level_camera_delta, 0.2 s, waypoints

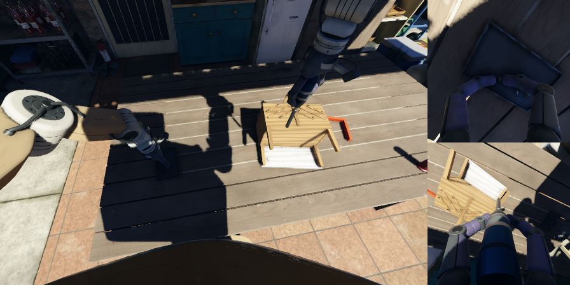R 241 346 387, -1 100 1, -87 0 -50, 23, tips 0 -21 145, 0 19 146. L -223 688 378, 11 99 13, 76 0 -65, 9, tips 0 14 129, 0 -12 130. Base. Head 0 55. Camera 689, 0 82 57, 100 0 0

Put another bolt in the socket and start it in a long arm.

R500499500500500500485t500520492i500469483 L498500499500500500497t500498499i500503499
